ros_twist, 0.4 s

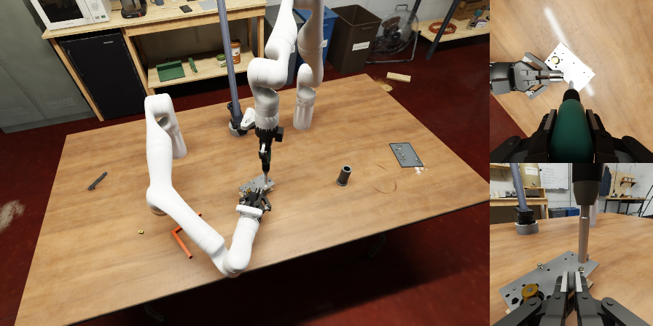R 454 -27 68, -84 51 -18, 52 85 0, 6. L 420 11 253, 0 0 -100, -87 50 0, 36. Camera 1001 -186 923, -64 13 -76, 26 96 -5

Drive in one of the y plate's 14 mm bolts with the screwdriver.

right_twist: {linear: {x: 0.000, y: 0.000, z: 0.000}, angular: {x: 0.00, y: 0.00, z: 0.00}}
right_gripper: {position: 0.008}
left_twist: {linear: {x: 0.000, y: 0.000, z: 0.000}, angular: {x: 0.00, y: 0.00, z: 0.00}}
left_gripper: {position: 0.000}
